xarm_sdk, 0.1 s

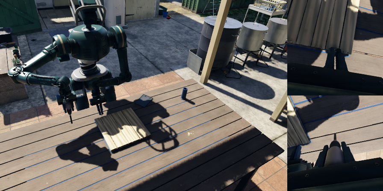R 382 -307 195, 1 0 -100, -6 -100 0, 34. L 362 -90 53, 52 -4 -85, -7 -100 0, 6. Base. Camera 1442 -494 1104, -64 46 -61, 54 84 6
right.set_servo_cartesian([382.1, -306.9, 195.1, 179.9, -0.7, -3.7])
right.set_gripper_position(263)
left.set_servo_cartesian([362.3, -89.9, 53.3, 179.9, -31.4, -3.8])
left.set_gripper_position(47)
base.move(0.0, 0.0, 0.0)

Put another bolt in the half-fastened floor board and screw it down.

right.set_servo_cartesian([382.0, -306.8, 195.9, 180.0, -0.7, -3.7])
right.set_gripper_position(186)
left.set_servo_cartesian([361.8, -89.9, 52.3, 179.9, -31.4, -3.8])
left.set_gripper_position(2)
base.move(0.0, 0.2, 0.0)
